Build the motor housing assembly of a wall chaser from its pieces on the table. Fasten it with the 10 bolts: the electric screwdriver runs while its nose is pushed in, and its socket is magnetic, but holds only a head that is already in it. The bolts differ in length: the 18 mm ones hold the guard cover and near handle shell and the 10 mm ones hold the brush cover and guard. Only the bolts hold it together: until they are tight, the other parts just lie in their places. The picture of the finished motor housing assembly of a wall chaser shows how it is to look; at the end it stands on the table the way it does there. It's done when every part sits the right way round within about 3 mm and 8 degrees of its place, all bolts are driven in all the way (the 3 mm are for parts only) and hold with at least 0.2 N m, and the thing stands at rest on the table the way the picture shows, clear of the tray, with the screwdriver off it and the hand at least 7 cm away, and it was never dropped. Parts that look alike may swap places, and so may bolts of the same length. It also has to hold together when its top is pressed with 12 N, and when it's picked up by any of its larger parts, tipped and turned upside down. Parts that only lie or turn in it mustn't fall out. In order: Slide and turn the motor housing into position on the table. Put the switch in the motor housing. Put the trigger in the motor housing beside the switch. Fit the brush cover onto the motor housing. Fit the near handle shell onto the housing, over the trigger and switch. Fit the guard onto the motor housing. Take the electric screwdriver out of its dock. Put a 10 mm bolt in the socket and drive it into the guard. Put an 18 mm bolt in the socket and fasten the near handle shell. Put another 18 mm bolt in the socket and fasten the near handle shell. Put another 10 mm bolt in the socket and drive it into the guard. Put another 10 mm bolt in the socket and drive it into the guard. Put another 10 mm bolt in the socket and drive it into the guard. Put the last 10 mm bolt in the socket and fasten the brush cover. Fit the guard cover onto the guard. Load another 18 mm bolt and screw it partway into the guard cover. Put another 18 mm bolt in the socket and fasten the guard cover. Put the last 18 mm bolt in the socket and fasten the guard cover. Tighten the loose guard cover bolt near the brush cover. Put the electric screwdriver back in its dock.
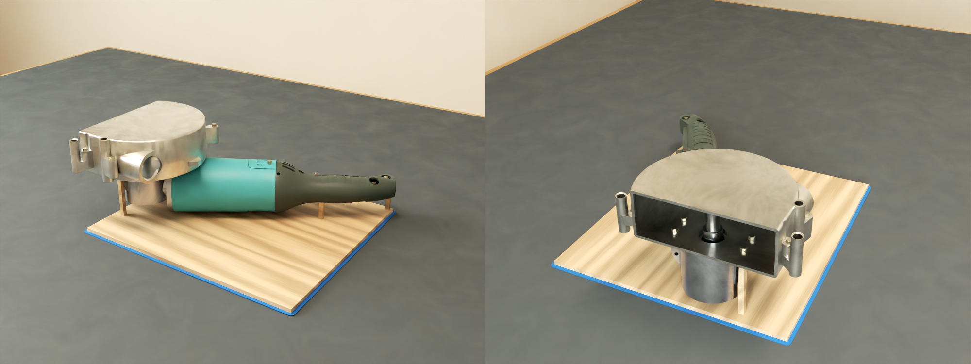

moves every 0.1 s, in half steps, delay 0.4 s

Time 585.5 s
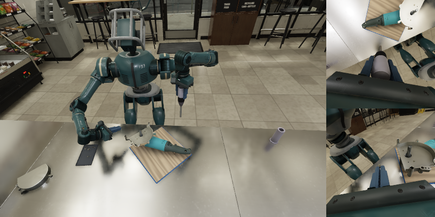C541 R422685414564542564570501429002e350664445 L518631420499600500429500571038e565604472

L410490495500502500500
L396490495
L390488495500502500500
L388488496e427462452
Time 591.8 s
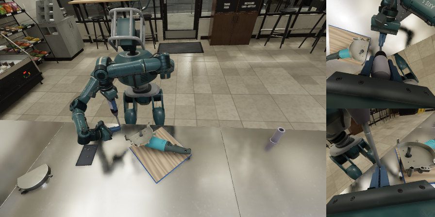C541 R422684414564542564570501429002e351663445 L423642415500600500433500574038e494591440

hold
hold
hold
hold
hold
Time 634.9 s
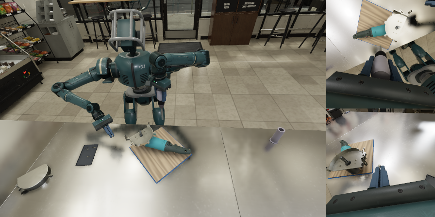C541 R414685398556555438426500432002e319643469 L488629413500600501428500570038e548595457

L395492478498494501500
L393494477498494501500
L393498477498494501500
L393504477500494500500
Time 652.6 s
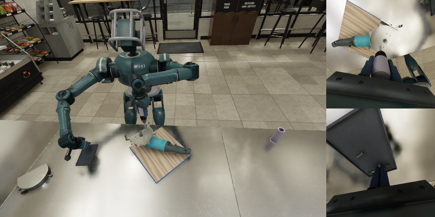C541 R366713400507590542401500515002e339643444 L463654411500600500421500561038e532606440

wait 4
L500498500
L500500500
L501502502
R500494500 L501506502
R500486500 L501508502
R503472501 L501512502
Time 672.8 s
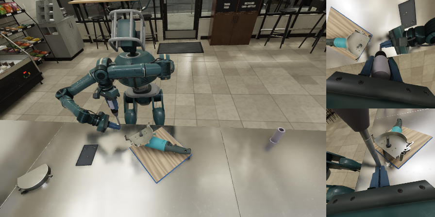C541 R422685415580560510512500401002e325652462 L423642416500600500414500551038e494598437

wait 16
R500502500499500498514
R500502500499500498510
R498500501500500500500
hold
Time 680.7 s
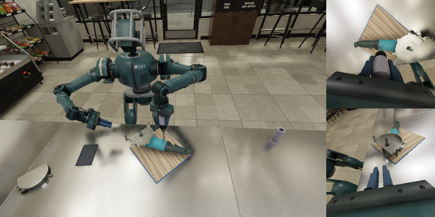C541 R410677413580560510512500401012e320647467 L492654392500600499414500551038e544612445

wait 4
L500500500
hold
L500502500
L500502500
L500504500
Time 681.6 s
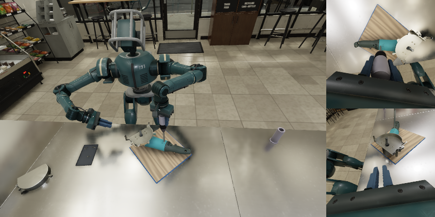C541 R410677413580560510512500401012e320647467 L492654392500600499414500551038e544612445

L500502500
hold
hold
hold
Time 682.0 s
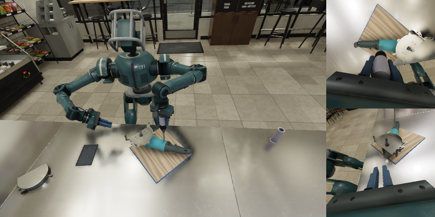C541 R410677413580560510512500401012e320647467 L492655392500600499414500551038e544612445

hold
Le501510497
hold
L501500502
L499500503
L499502503
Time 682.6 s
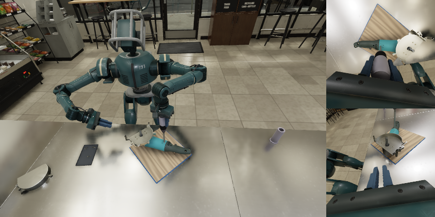C541 R410677413580560510512500401012e320647467 L492655392500600499414500551038e544612445

hold
L501502502
L500502500
L500502500
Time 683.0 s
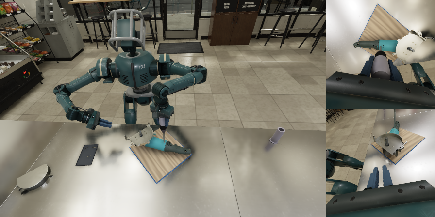C541 R410677413580560510512500401012e320647467 L492655392500600499414500551038e544614445

hold
hold
hold
hold
hold
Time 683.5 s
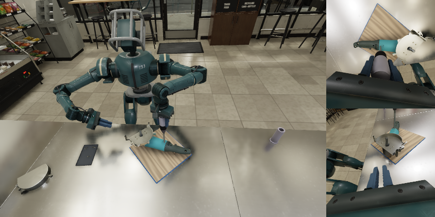C541 R410677414580560510512500401012e320647467 L492656392500600499414500551038e544614445

hold
hold
L501502497
hold
L499500498
L499500498500500500500
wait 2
L498502501
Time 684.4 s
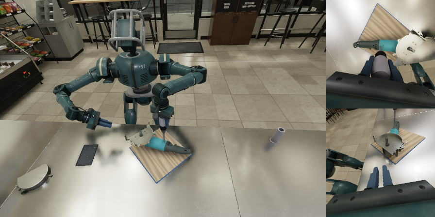C541 R410677414580560510512500401012e320647467 L492656392500600500414500551038e544614445

hold
hold
hold
hold
hold
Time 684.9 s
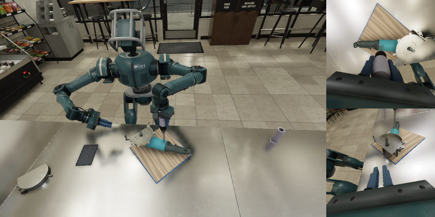C541 R410677414580560510512500401012e320647467 L492656392500600500414500551038e544614445

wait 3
L500506500
L500508500
L500512500
L498512501
hold
L500508500
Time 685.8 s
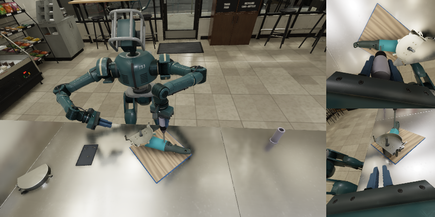C541 R410677414580560509512500401012e320647467 L492656392500600500414500551038e544614445

hold
L500510500
hold
hold
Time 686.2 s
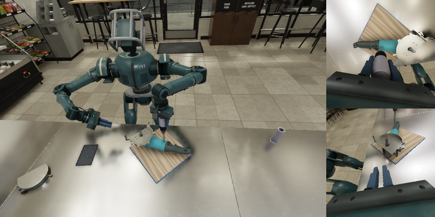C541 R410677414580560509512500401012e320647467 L492657392500600499414501551038e544614445

hold
hold
L500510500
hold
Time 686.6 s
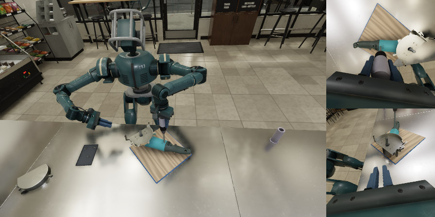C541 R410677414580560509512500401012e320647467 L492657392500600499414501551038e544615445

L500510500
hold
hold
hold
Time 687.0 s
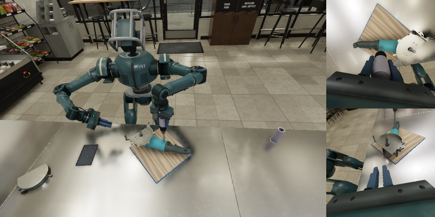C541 R410677414580560509512500401012e320647467 L492657392500600499414501551038e544615445

L500510500
hold
hold
hold
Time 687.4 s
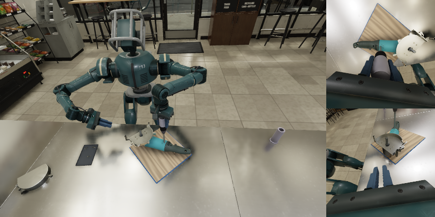C541 R410677414580560509512500401012e320647467 L492657392500600499414501551038e544615445

L500510500
hold
L500510500
hold
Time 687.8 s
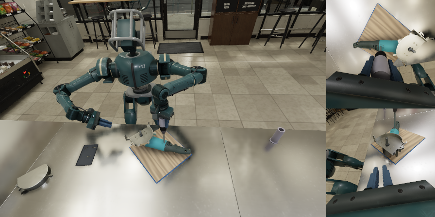C541 R410677414580560509512500401012e320647467 L492658392500600499414501551038e544615445

L500510500
hold
L500510500
L500512500
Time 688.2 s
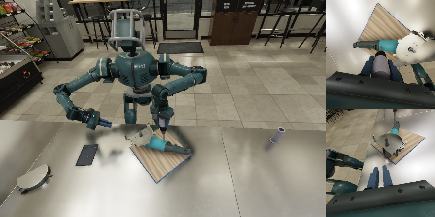C541 R410677414580560509512500401012e320647467 L492658392500600499414501551038e544615445

hold
hold
hold
hold
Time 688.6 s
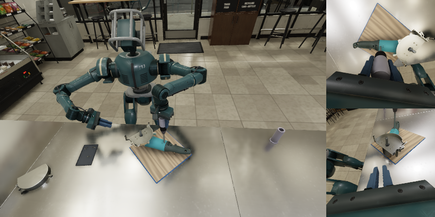C541 R410677414580560509512500401012e320647467 L492658392500600499414501551038e544615445

hold
hold
hold
hold
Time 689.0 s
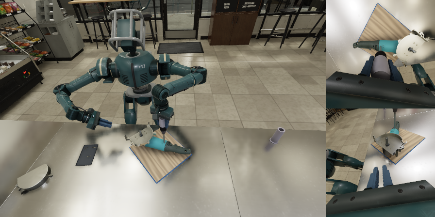C541 R410677414580560509512500401012e320647467 L492658392500600499414501551038e544615445

hold
hold
hold
L500506500
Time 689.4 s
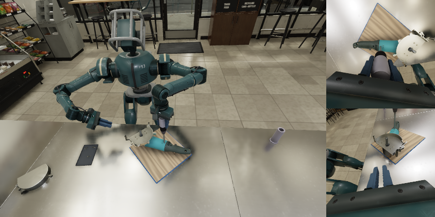C541 R410677414580560509512500401012e320647467 L492658392500600499414501551038e544615445

L500500500
L501490502
L501480502
L501468502
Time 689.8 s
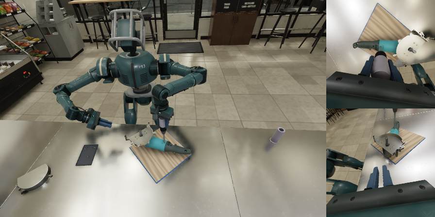C541 R410677414580560509512500401012e320647467 L492658392500600499414501551038e544615445

L499448503
L496450502
L497460499
L499476498
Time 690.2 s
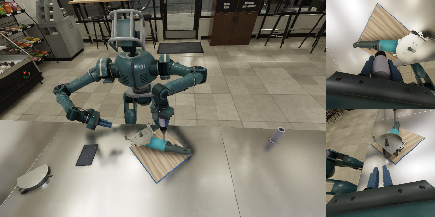C541 R410677413580560510512500401012e320647467 L492656392500600500414500551038e544614445

hold
L500496500
hold
hold
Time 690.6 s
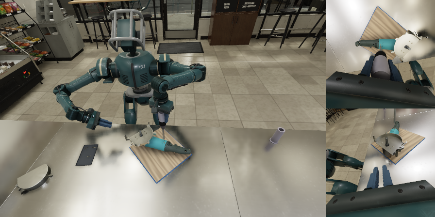C541 R410677413580560510512500401012e320647467 L491647392500600500414500551038e543611445

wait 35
L500496500
hold
hold
hold
hold
hold
hold
hold
hold
hold
hold
hold
hold
hold
hold
hold
hold
hold
hold
hold
L500494500
L500488500
L499476503
L497462508e494474507
L497450512e494460511
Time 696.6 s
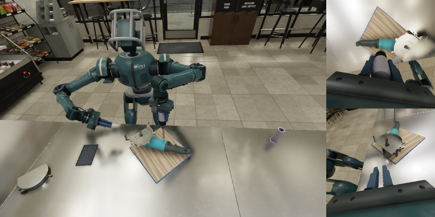C541 R410677413580560510512500401012e320647467 L492646392499600500414500551038e542610445

L496444515e493454514
L494450516e493458514
L495466513
L498480510e496480511
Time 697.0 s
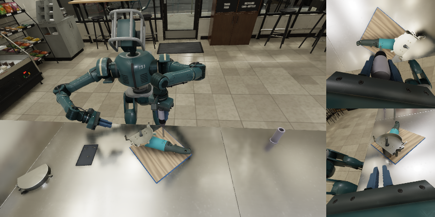C541 R410677413580560510512500401012e320647467 L491642393499600500414500551038e542608445

L500490504
hold
hold
hold
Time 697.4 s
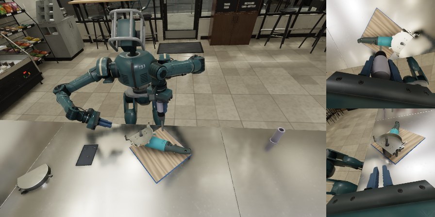C541 R410677413580560510512500401012e320647467 L490633396500600500414500551038e540600448

hold
B499498504
B497493511
B495487521
B493482531
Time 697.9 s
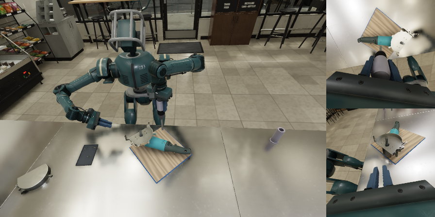C541 R410677413580560510512500401012e320648467 L490632396499600500414500551038e540598449

B491477541
B489472548
B488468555
B487465559
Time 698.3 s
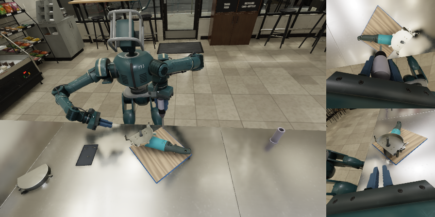C541 R411677413579560513516500401012e319648465 L492632400499600500412500547038e540598453

L498498501 B486463563
B486462564
B486462565
B487463564
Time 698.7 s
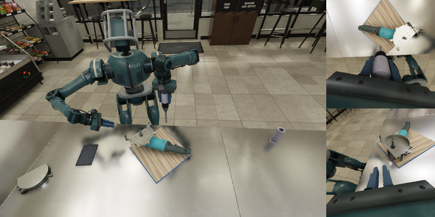C541 R415677414576560524530500405012e316648452 L496632412499600500406500534038e536598470

B487464562
B488467557
B489471551
B490475544
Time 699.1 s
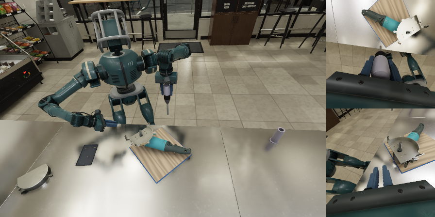C541 R418677415570560538548500412012e315648435 L499632429500600500401500516038e527598493

B492479536
B494484527
B496490517
B498496508
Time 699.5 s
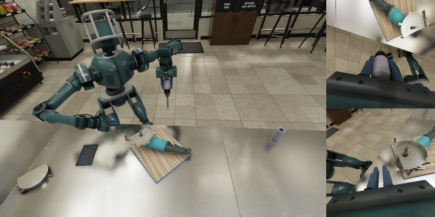C541 R422677417563560549562500421012e317648418 L499632444500600499400500499038e516598513

hold
hold
hold
hold
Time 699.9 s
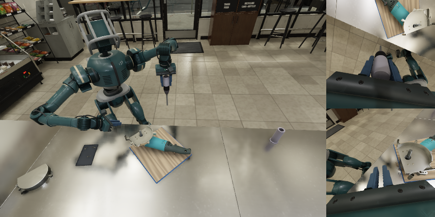C541 R423677418560560554567500426012e318648410 L498632450500600500400500492038e509598521

hold
hold
hold
hold
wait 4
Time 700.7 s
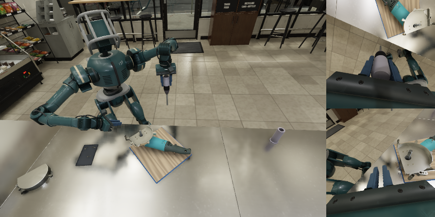C541 R423677418560560554567500426012e319648410 L498632450500600500400500492038e509598522

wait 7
R500500500500500500505
R493500494499500503500
R482500489497500503504
R463500477496502506500
R443500467494504511509
R424500454492504517500
R411502446489504520509
R403504443488506521500
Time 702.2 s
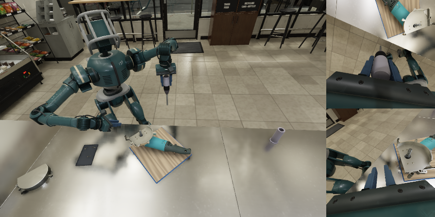C541 R422677417559561553567500426021e318647410 L498632450500600500400500492038e509598522

R403504443488506521509
R403504443489506520500
R404504445489506520509
R403504446488506521500
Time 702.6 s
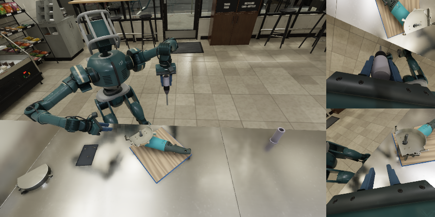C541 R407677408553570548565503424038e310642414 L498632450500600500400500492038e509598522

R403504448488506521509
R403506446488506521500
R403508446488506521509
R404508445488506521500
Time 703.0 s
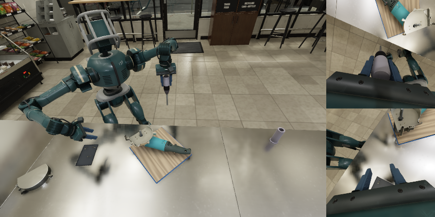C541 R386678396544581539560506420055e302637419 L498632450500600500400500492038e509598522

R403506441487508519509
R403508441487508519500
R403510443487508519509
R403510443487508519500
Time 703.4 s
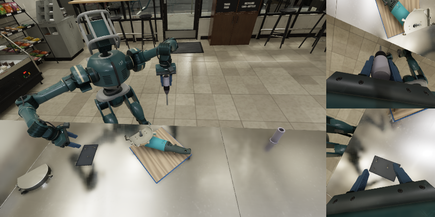C541 R366679384533589530555507417073e297634423 L498632450500600500400500492038e509598522

R403512446485508520509
R403516446485508520500
R403520441484508518508
R407524441486506517500
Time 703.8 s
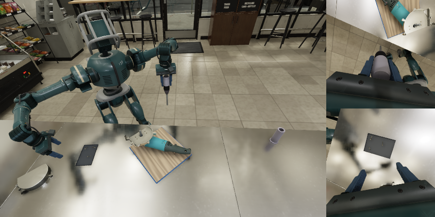C541 R345680372522596520550507413090e295633425 L498632450500600500400500492038e509598522

R410528442486506517503
R419534447488506512500
R426540455491504509500
R438546465494502507500
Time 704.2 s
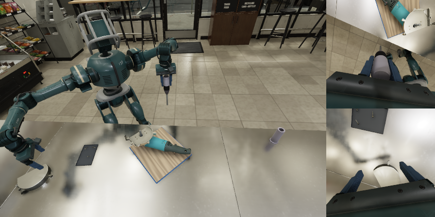C541 R325683360510599509544504410107e294633426 L498632450500600499400500492038e509598522

R453552473e518510483
R472552482
R486546489
R494542496
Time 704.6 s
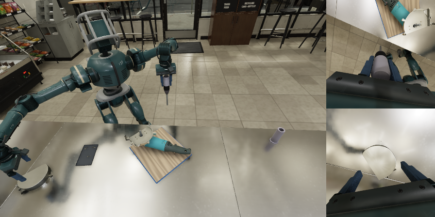C541 R307690349501600501540501408110e297635423 L498632450500600499400500492038e509598522

R495534498
R499522498
R500514500
hold
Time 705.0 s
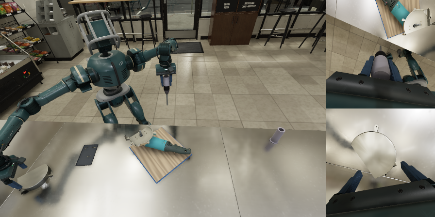C541 R300700345499600500540501408110e301638420 L498632450500600500400500492038e509598522

R500502500
hold
hold
hold
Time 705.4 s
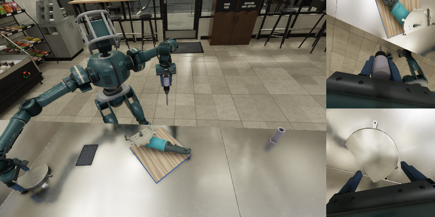C541 R299706345499600500540500408110e302639419 L498632450500600500400500492038e509598522

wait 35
R500502500
R499506498
R499510498
R499510498
R500510500
R502512499
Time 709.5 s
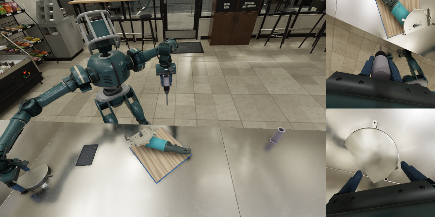C541 R299706345499600500540500408110e302639419 L498632450500600500400500492038e509598522

R502512499
R500512500
R501510502
R501510502
